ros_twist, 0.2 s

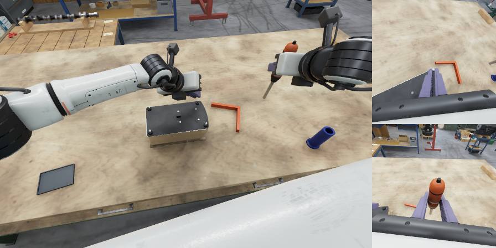R 483 -415 1038, 74 -29 -61, -37 -93 0, 32. L 567 -183 908, 35 -54 -77, -45 -81 37, 6. Base. Head -16 55. Camera 140 -20 1358, 56 -16 -82, -28 -96 0

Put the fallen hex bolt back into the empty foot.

right_twist: {linear: {x: 0.000, y: 0.000, z: 0.000}, angular: {x: 0.00, y: 0.00, z: 0.00}}
right_gripper: {position: 0.000}
left_twist: {linear: {x: 0.002, y: -0.007, z: -0.019}, angular: {x: 0.52, y: -0.75, z: -0.91}}
left_gripper: {position: 0.000}
cmd_vel: {linear: {x: 0.000, y: 0.000}, angular: {z: 0.00}}
head: {pan: 0.00, tilt: 0.00}
